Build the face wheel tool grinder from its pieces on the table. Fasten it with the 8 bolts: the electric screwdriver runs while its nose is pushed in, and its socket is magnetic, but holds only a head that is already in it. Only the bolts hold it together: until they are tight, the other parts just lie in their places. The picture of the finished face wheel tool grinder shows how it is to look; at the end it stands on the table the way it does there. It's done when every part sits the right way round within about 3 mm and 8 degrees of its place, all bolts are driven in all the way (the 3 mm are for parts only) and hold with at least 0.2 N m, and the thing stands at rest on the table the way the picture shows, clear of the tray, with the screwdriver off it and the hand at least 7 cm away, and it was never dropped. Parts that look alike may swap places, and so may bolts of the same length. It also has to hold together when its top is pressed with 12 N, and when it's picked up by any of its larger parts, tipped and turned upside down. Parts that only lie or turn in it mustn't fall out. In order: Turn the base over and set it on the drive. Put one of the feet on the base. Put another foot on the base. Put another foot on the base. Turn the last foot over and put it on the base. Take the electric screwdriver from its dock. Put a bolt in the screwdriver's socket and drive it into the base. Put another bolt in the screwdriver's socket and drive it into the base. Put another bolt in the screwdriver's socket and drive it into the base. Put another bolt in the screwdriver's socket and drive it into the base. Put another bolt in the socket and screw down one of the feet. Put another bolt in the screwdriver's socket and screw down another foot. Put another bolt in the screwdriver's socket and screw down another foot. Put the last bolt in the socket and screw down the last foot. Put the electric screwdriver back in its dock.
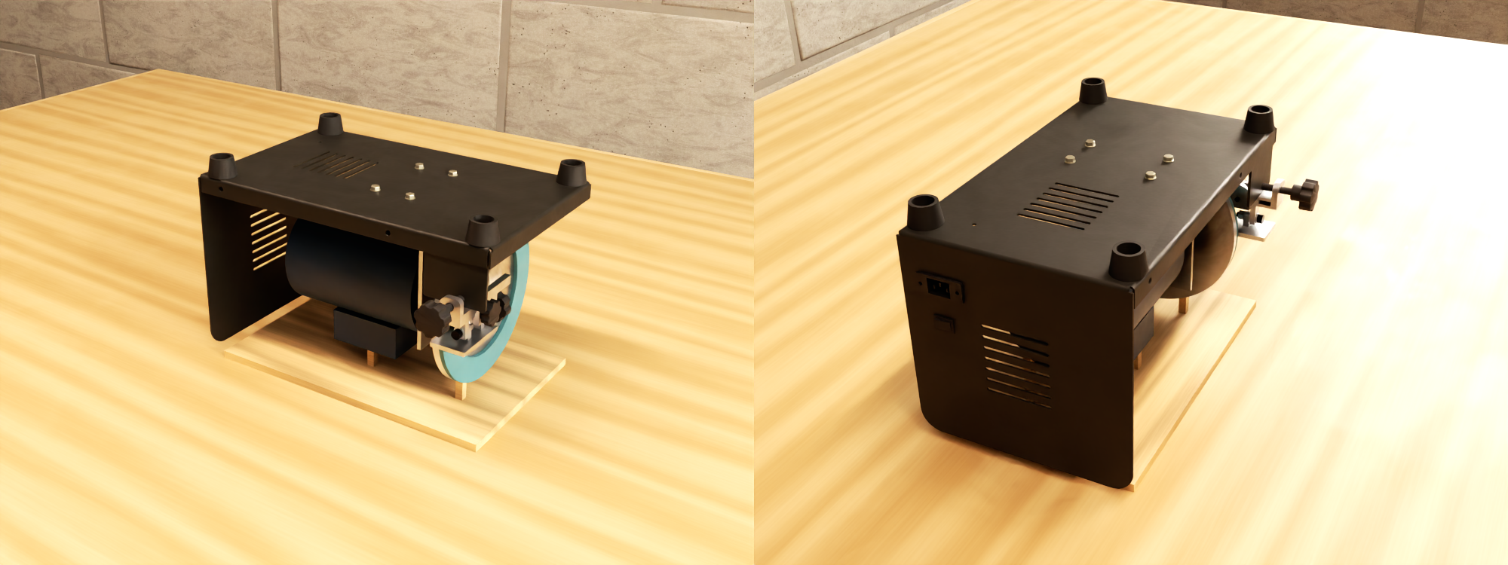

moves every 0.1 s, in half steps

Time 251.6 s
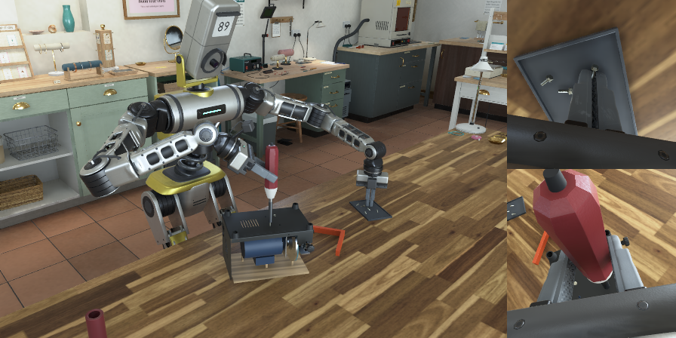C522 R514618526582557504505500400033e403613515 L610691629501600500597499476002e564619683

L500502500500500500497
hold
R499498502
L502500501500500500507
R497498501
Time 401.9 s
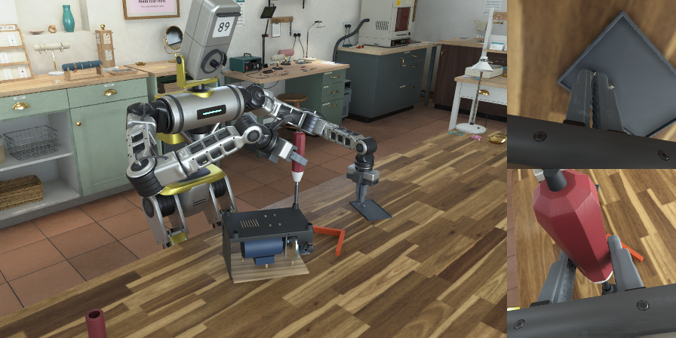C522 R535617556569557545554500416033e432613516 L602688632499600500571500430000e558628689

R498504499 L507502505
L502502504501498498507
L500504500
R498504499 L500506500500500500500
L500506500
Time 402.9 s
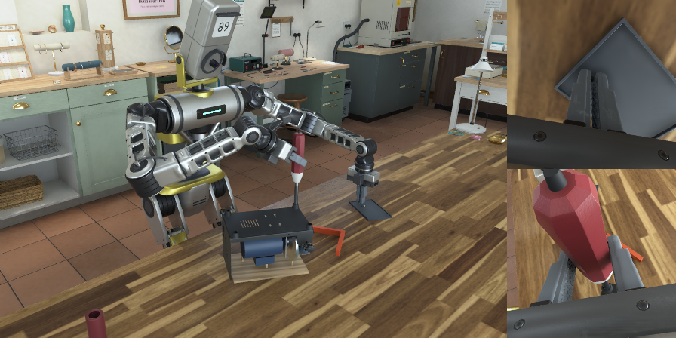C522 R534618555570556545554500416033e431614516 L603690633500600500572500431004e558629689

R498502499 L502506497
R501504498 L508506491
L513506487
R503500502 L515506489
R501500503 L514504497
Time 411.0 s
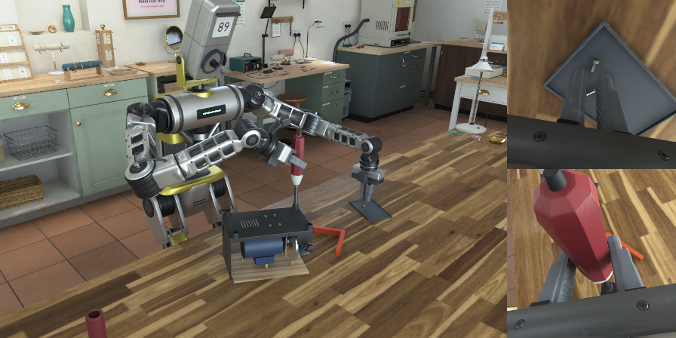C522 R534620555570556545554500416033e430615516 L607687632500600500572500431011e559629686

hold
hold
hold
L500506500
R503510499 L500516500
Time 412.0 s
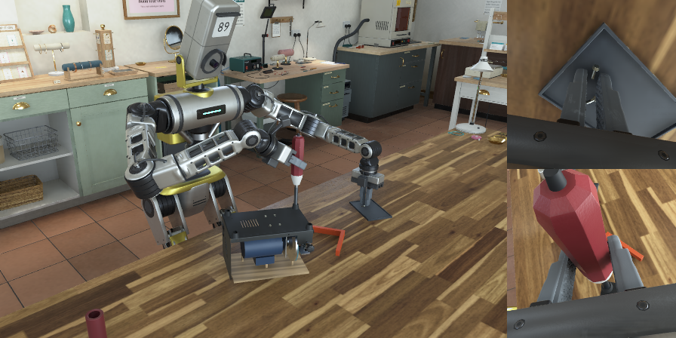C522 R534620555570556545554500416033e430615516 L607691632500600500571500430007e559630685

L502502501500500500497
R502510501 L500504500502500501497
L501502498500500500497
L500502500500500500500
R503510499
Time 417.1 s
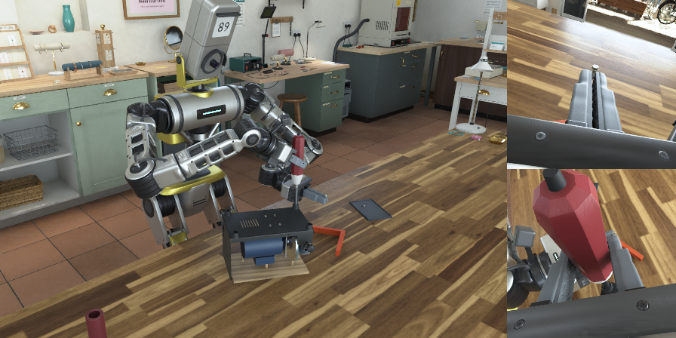C522 R534619555569557545554500416033e431615516 L556652559579513440440499420002e554644652

R520436509500496500500
R542418519499488497500
R566430528499484497500
R582442529501484498500
R585478517501488498500
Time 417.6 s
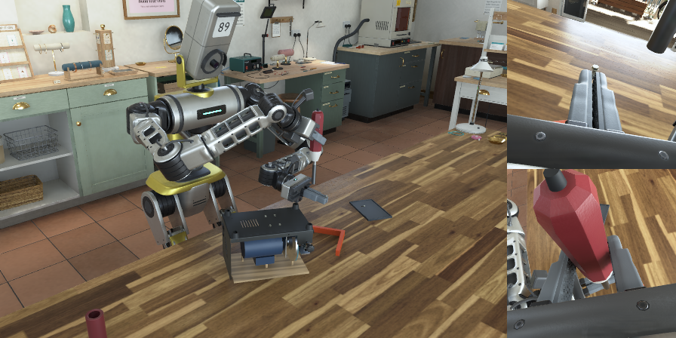C522 R550602561564556553564500423033e448604521 L556652559579513440440499420002e554644652

R581516502499492497500
R559540492
R530540491
R508526496
R499510497
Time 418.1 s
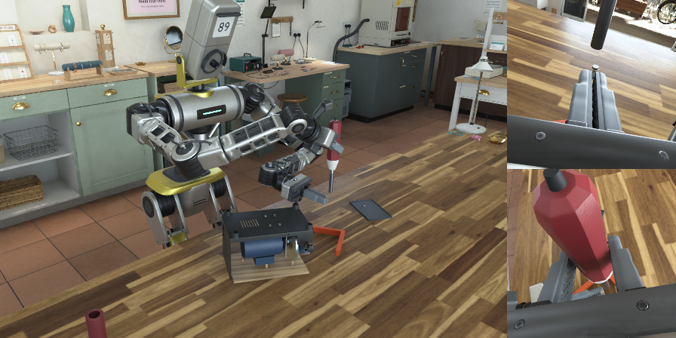C522 R560610560563556554566499425033e459605528 L556652559579513440440499420002e553644652

R498502499
hold
hold
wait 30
R497498501
R492502504
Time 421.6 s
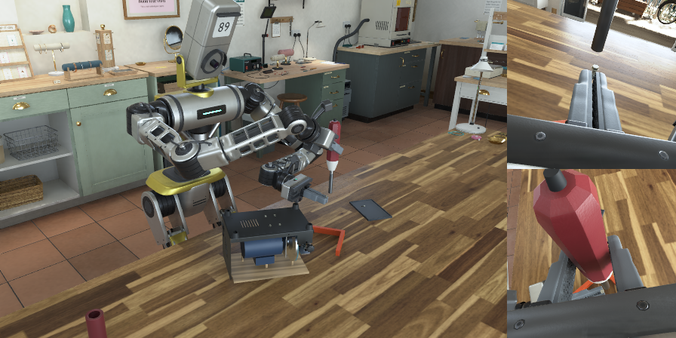C522 R560610560563556554565499424033e458606528 L556652559579513440440499420002e554644652

R488508507
R487508505
R489506505500498500500
R493504503
R497504501
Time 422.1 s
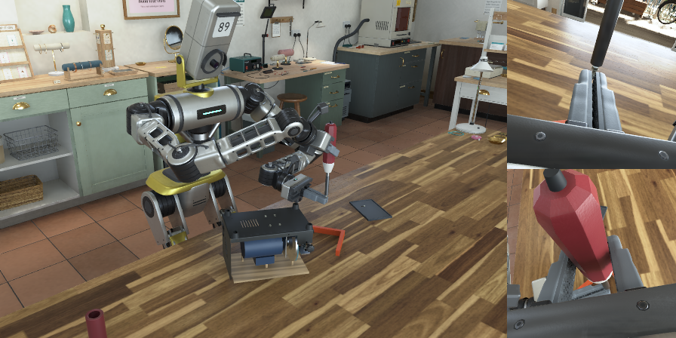C522 R558613561563556554566499425033e456608526 L556652559579513440440499420002e554644652

R498502499
R500502500
R499500502
R499500502
R498498499
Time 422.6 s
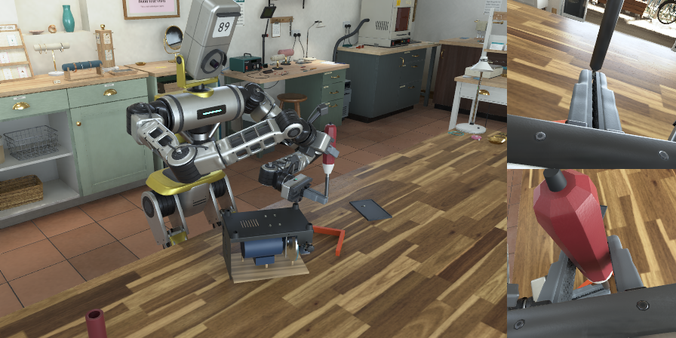C522 R558613562563556554566499425033e456608526 L556652559579513440440499420002e554644652

R499500497
L500498500
R500502500
R500504500
R498504499
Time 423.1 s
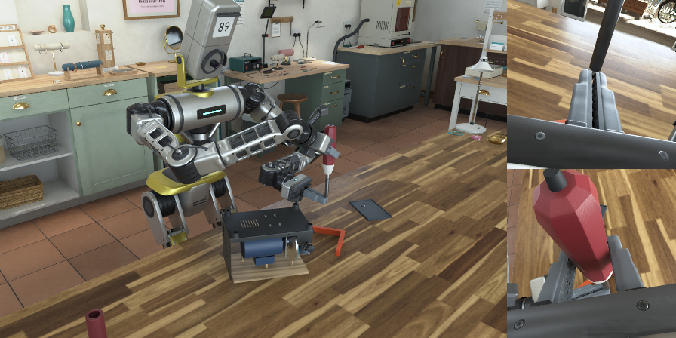C522 R558614561563556555566499425033e456609526 L556652559579514440440500420002e554644652

R498508499
R498510499
R499508502
hold
R499504502 L500496500497500498500
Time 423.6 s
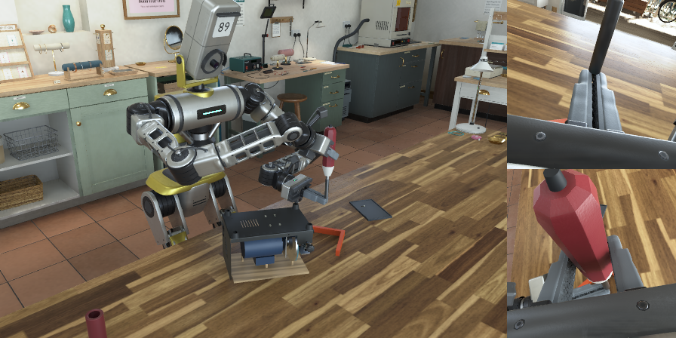C522 R557615561563555554566499425033e455609526 L556652560579514440440500420002e554644652

R497504501
R497506501
hold
hold
R499506502
hold
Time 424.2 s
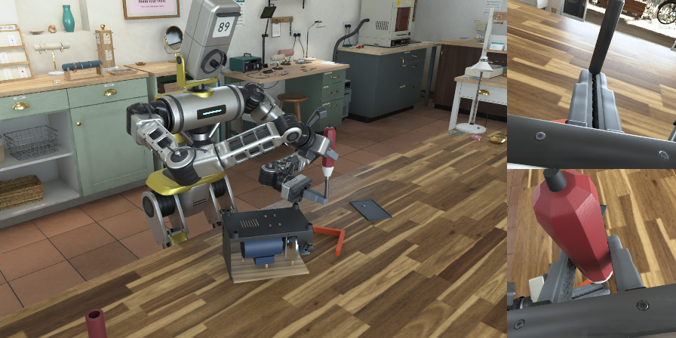C522 R557615561563555554566499425033e455610526 L556652559579513440440499420002e553645652

R499502502
R499496502
R499492502
R499494502
hold
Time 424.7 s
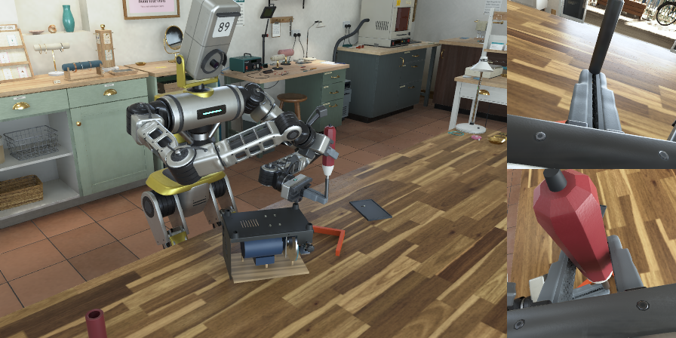C522 R557615561563555554566498425033e455609526 L556652559579513440440499420002e553644652

hold
hold
hold
hold
hold
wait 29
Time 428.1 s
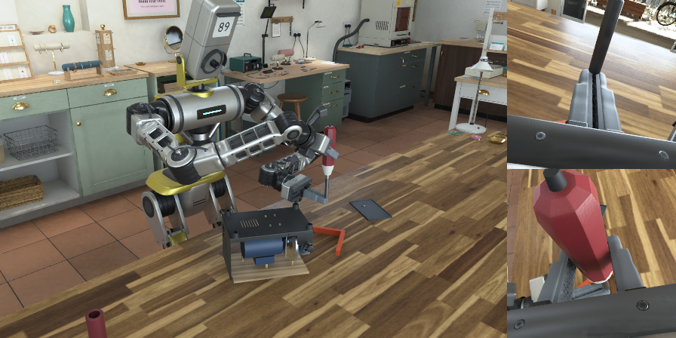C522 R557615562563556554566499425033e455609526 L556652559579513440440499420002e553644652

L500498500500500500515
L500500500
hold
hold
hold
L488504514503500502500
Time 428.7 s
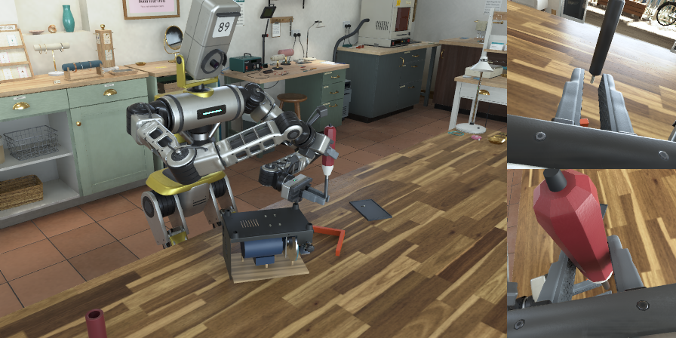C522 R557615562562556554566499425033e456609526 L556652559579513440440499420017e553644652

L472510537504498505500
R487490494 L489522558510494514500
R469478486500502500500 L531538572520488528500
R444472472 L562546579527484538500e528464565
R421478460 L570548582529484539500
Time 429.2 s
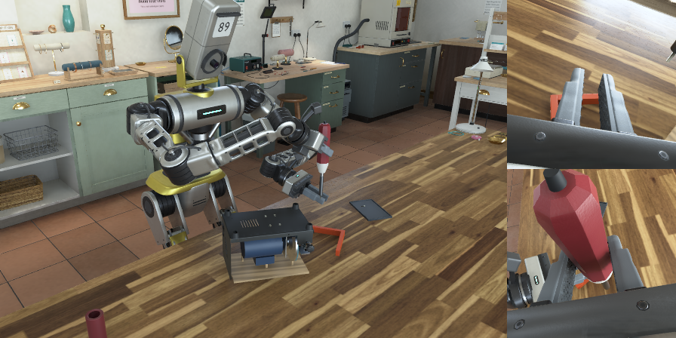C522 R551611559563556554565499424033e450608523 L560659575579535449446500416017e556642663

R406486453502502501500 L568548581529484539500
R401488454 L566548581529482542497
R400488458501498503500 L566546584529482542500
R401490461499494502500 L566544584527482542497
R398494464500490500500 L564542583526478544497
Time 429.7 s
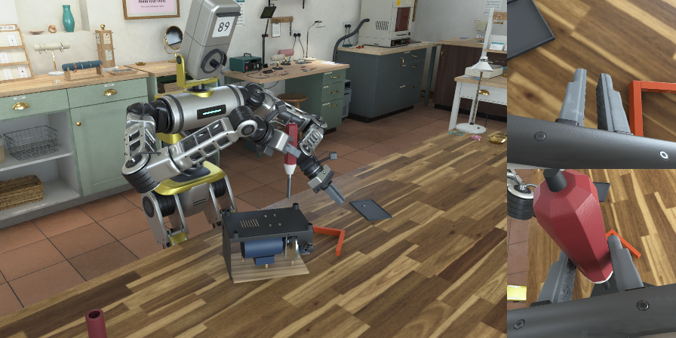C522 R525608547562557554566500425033e427610515 L578672597564573475459505409013e561629680

R395494469500486500500 L563540582523476547500
R392494477502480501500 L561532581517472550500
R392496484502472501500 L558524581511468551500
R394502493500466500500 L552514572505464552500
R400510502500460500500 L545506562499458550500
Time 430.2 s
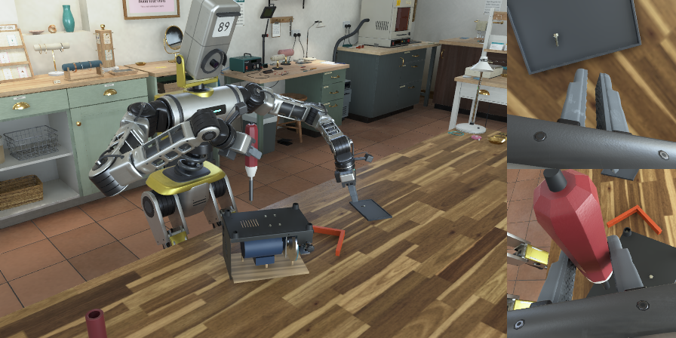C522 R497607541550557565579499439033e408612514 L594679618528596499483504402011e563619688

R425518504501466498500 L538514550496460545500
R463526501503482499500 L531530540494464537500
R489526502502494501500 L518542527497476525500
R497512501 L508542513
L501528503
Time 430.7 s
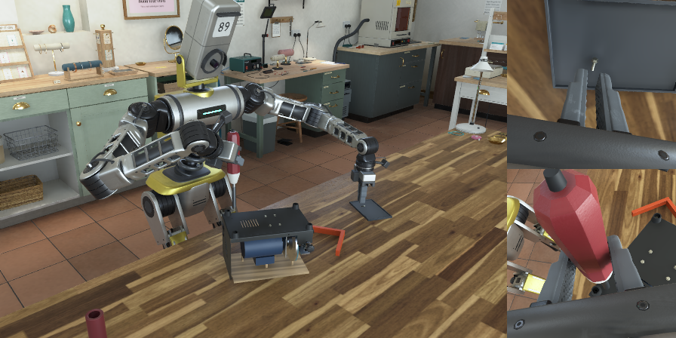C522 R487613542540556572588500452033e402614515 L601687626499600500508500400011e563620686

L499512502500500500500
hold
hold
hold
hold
hold
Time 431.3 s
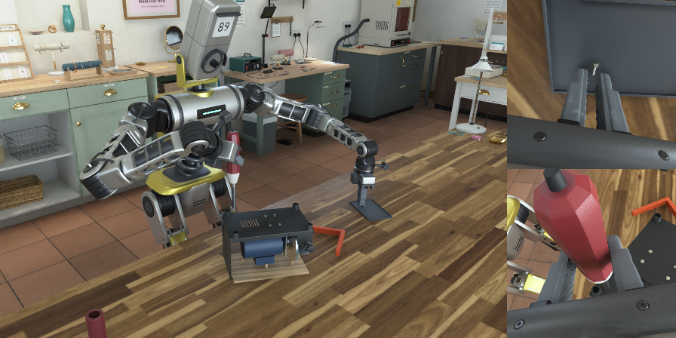C522 R487612542540556572588500452033e402614515 L601688627499600500508500400011e563621686

hold
hold
hold
hold
hold
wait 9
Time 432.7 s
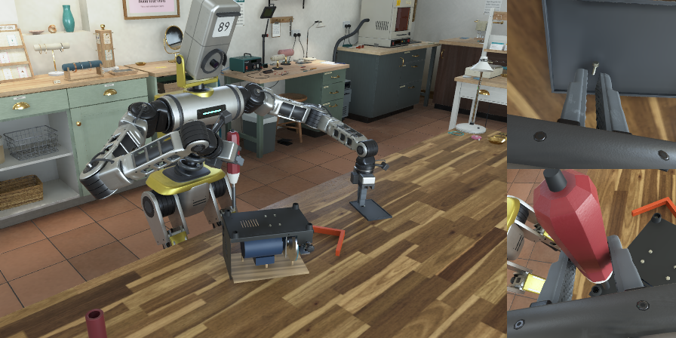C522 R487612542540556572588500452033e402614515 L601688627499600500508500400011e563621686

hold
hold
hold
hold
hold
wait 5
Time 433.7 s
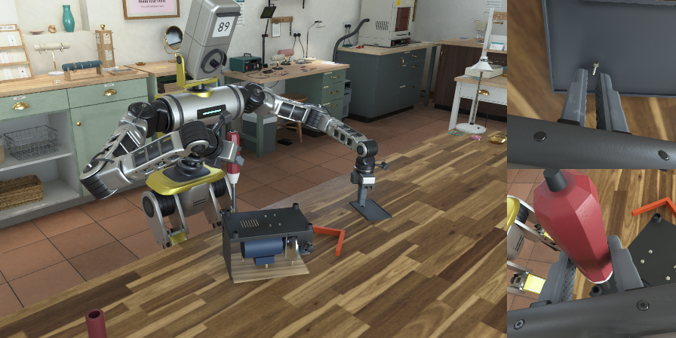C522 R487612542540556572588500452033e402614515 L601688627499600500508500400011e563621686

hold
hold
hold
hold
hold
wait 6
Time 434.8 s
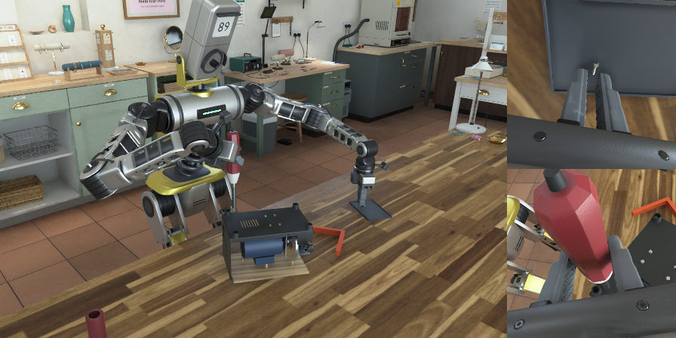C522 R487612542540556572588500452033e402614515 L601688627499600500508500400011e563621686

R496498502 L500502500
R487500508 L500508500
R479502513e473494504 L500514500499498497500
R475502515 L501516498
R479506513 L499512497
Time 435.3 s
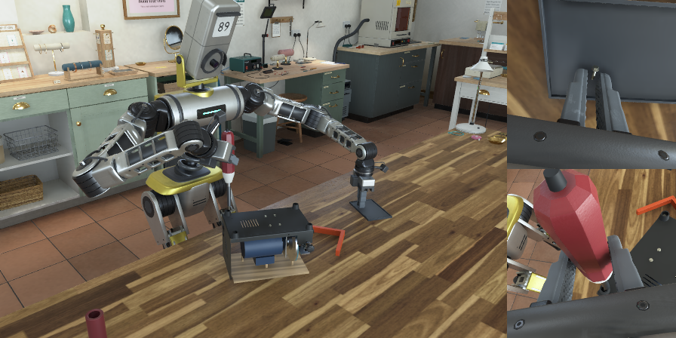C522 R483613545540556572588499452033e398614516 L601691626501600500509500400011e562622686

R488512507 L498508499
R497514501 L500504500500500500497
R500510500
R502504501 L499504497500500500497
R500502500
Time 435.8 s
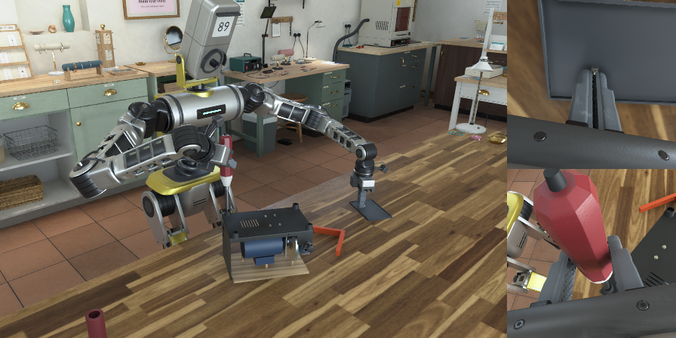C522 R482616545540556572588499452033e395615517 L601691626501600500509500400002e562622686

R501502498 L498504499
hold
R503498499
R502498501
hold
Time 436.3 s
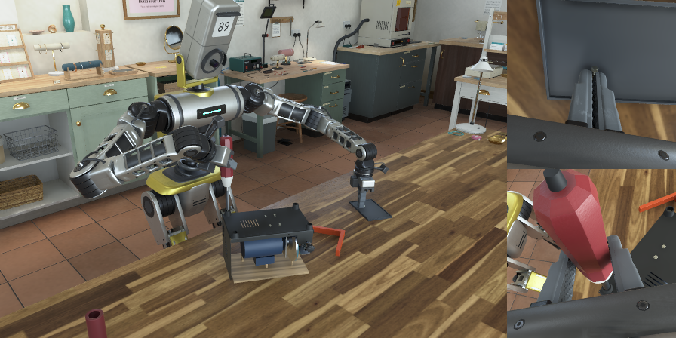C522 R482617545540556572588499452033e396615517 L601691626501600500509500400002e562622686

R497498501
hold
R501498498
R503500499
R502500501
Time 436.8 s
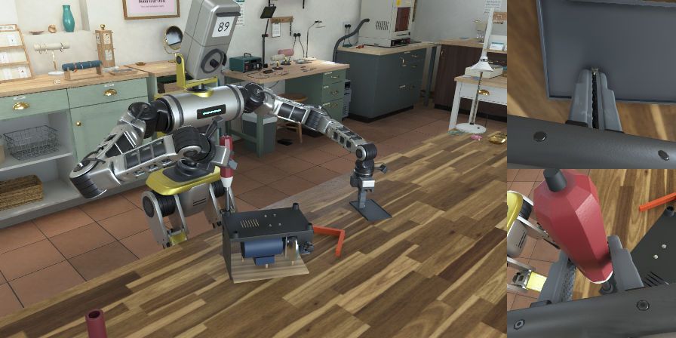C522 R482617545540556572588499452033e395615517 L601691626501600500509500400002e562622686

R501500503
hold
R498500499
hold
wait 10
R500500500
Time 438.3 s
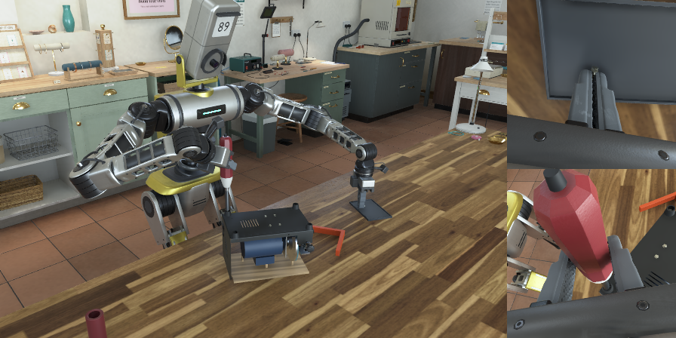C522 R482617545540556572588499452033e395615517 L601691626501600500509500400002e562622686

hold
R498500499
hold
R500500500
R502502501
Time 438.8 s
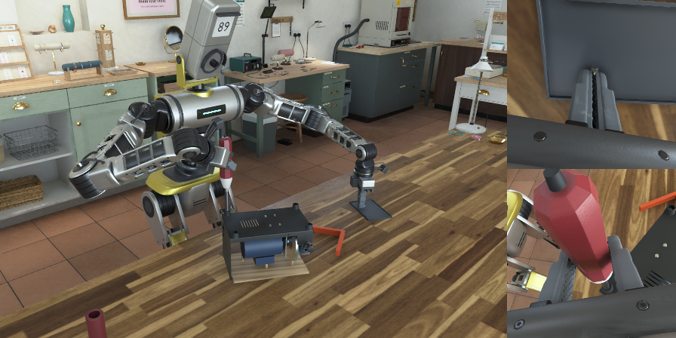C522 R482618545540556572588499452033e395615517 L601691626501600500509500400002e562622686

R502504501
hold
R501500498
hold
hold
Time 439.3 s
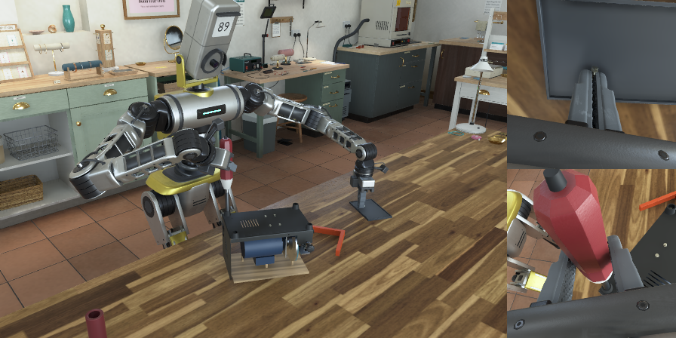C522 R482618545540556573588500452033e395615517 L601691626501600500509500400002e562622686

R501498503
R499498502
R498498499
R499498497
R502498497
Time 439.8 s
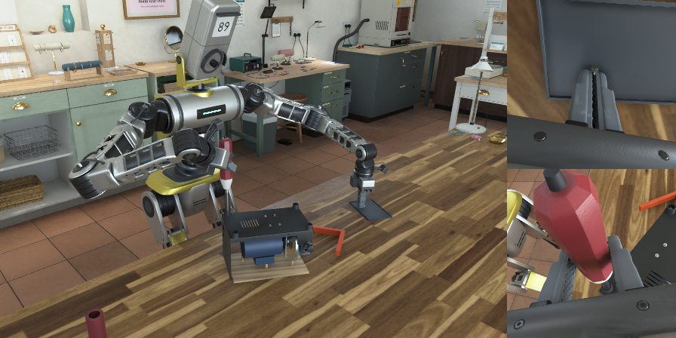C522 R482618545540556573588499452033e395615517 L601691626501600500509500400002e562622686

R503500499
R501500503
hold
R497498498
R499498497
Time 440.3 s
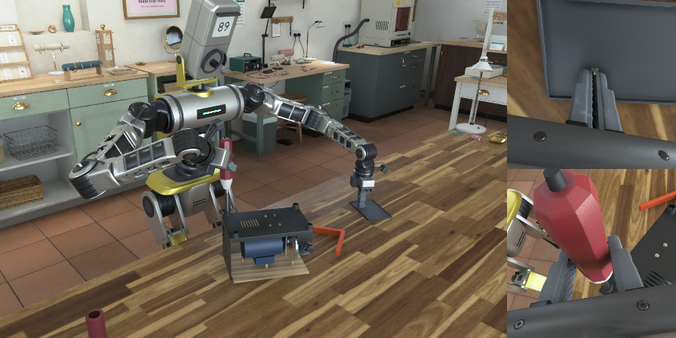C522 R482618545540556572588499452033e395615517 L601691626501600500509500400002e562622686

R504498498
hold
R500498500
hold
hold
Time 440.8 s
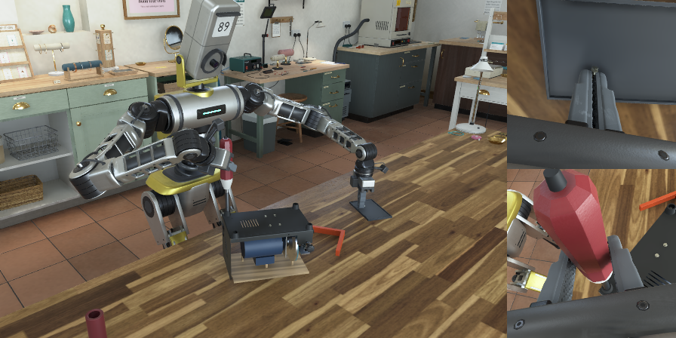C522 R482618545540556573588500452033e395615517 L601691626501600500509500400002e562622686

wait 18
R500500500
R500504500
R500508500
R500512500
R502512501
R502510501
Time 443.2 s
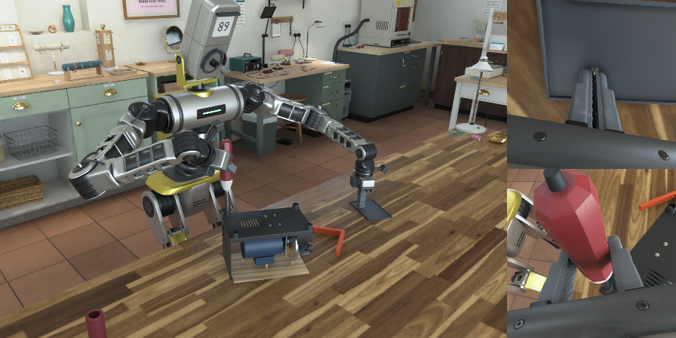C522 R482619545540556572588499452033e394616518 L601691626501600500509500400002e562622686

R502510501
hold
hold
R502510501
hold
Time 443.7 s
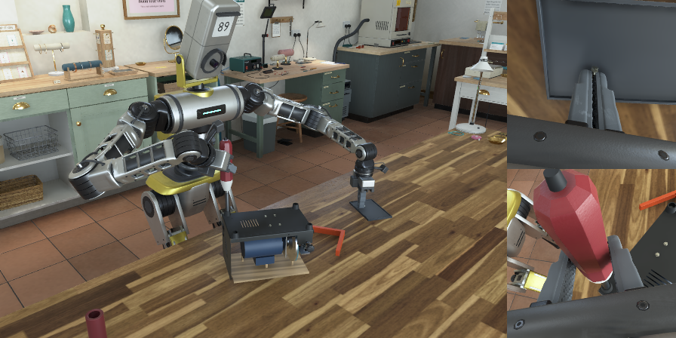C522 R482620545540556572588499452033e394616518 L601691626501600500509500400002e562622686

hold
hold
hold
hold
hold
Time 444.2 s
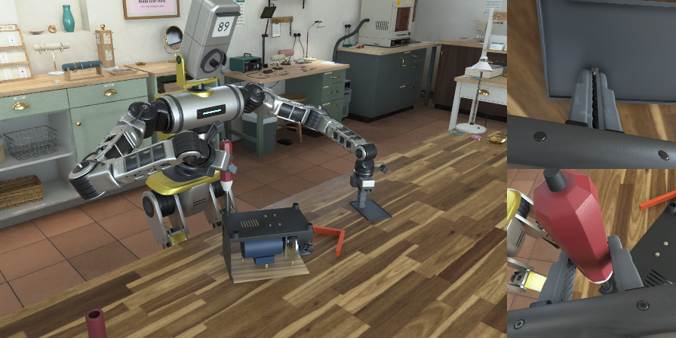C522 R482620545540556572588499452033e394616518 L601691626501600500509500400002e562622686

hold
hold
hold
hold
hold
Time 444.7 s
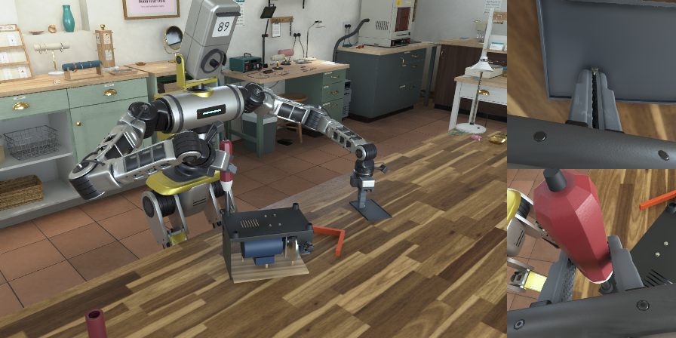C522 R482620545540556572588499452033e394616518 L601691626501600500509500400002e562622686

hold
hold
L500502500
R500510500 L498480496499502497500
L495452489500504493500
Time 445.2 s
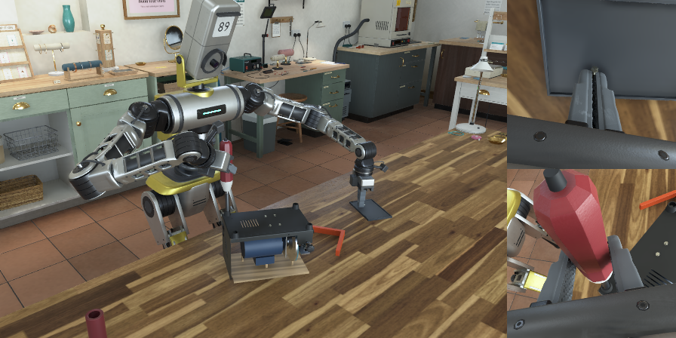C522 R482620545540556573588499452033e394616518 L601689626502600500508499400002e562622686

L490442469500510476500
L481454443498520457500
R500510500 L473466426496526446500
L469470421495526443500
L462470418493526442500
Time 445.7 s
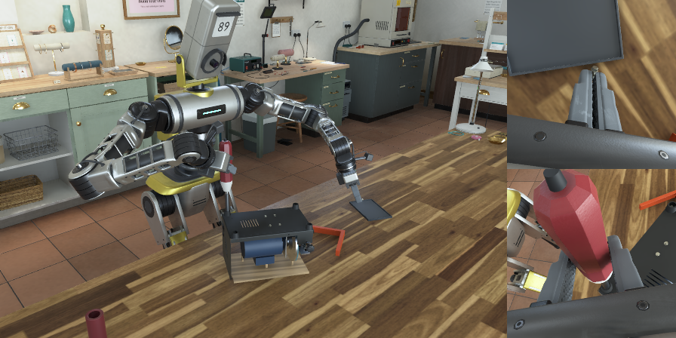C522 R482620545540556573588499452033e394616518 L595677609543590492488497401002e563621686

R502510501 L454468418491528443500
L446466419488528446500
L440464421485526448500
L432462422482524452500
R500510500 L427460423480524455500
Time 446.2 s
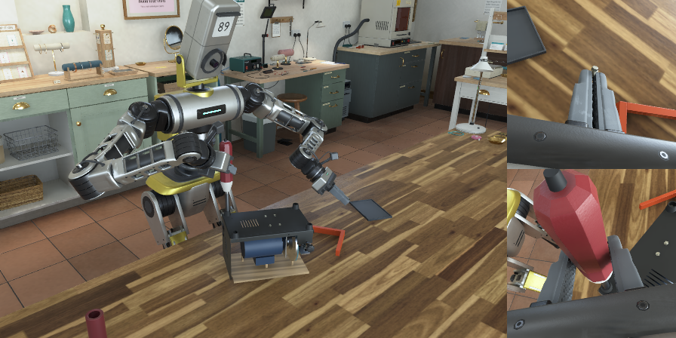C522 R482620545540556573588499452033e394616518 L578668588574559468463496407002e561632676

L424460426481524458500
L424462431479524459500
L421462431479524459500
L421460431479524459500
L436460430482522463500
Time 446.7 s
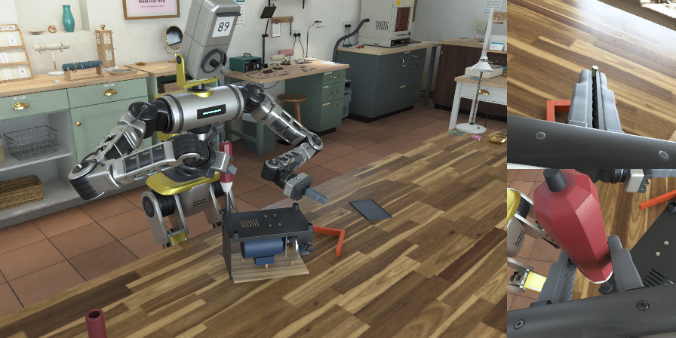C522 R482621545540556573588499452033e394616518 L557657570579521443442497418002e555643662

L460462431484518470500
L488472446491512482500e502496462
L509484465
L516492484498502499500
L509498494
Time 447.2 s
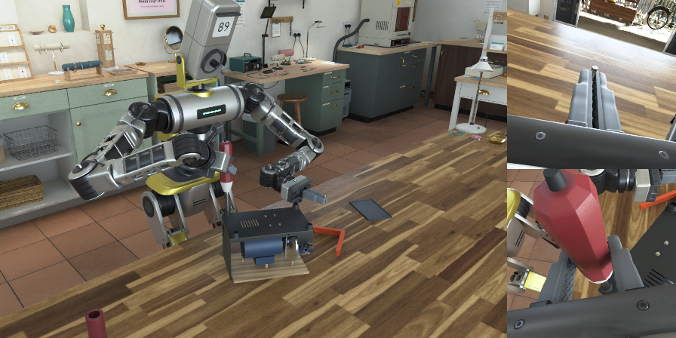C522 R482621545540556573588499452033e394616518 L556652560577508437436499423002e554643654

hold
hold
hold
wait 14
R502506501
R502482501
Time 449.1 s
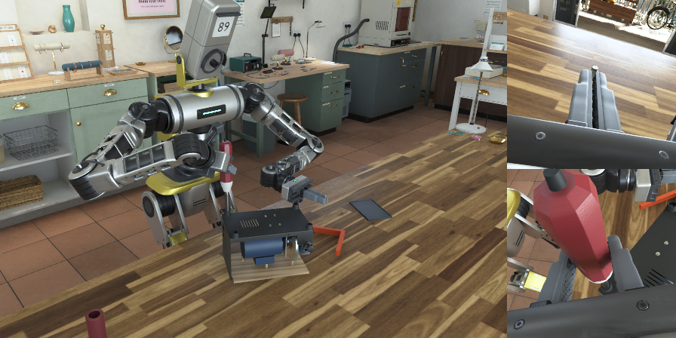C522 R482620545540556573588499452033e394616518 L556652560577509436436499423002e555643654

R506454502
R534444507
R570450514
R596464519
R602470521499502497500
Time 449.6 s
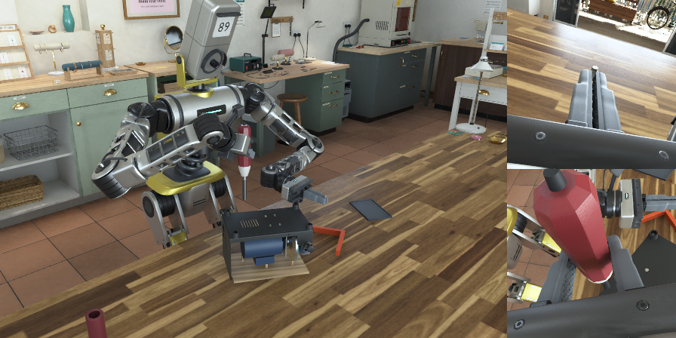C522 R498609548539556573588500452033e410613514 L556652560577509437436499423002e555643654

R603472522
R605474521
R609478521500504500500
R609482521498508499500
R608486523499510497500
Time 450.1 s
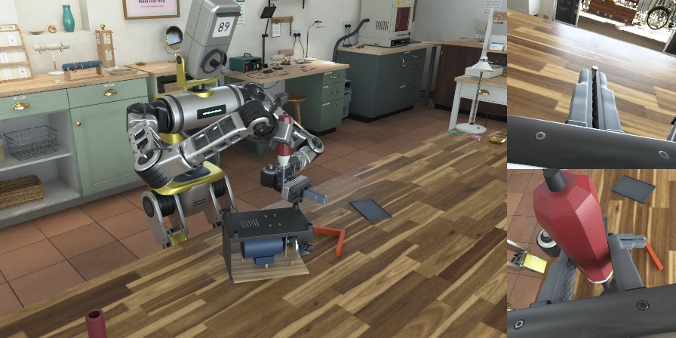C522 R526603554542557570586499449033e437608517 L556652560577509437436499423002e555643654

R608490523501514498500
R611492522501520498500
R610496520501526498500
R602510517503534499500
R590526513502540501500
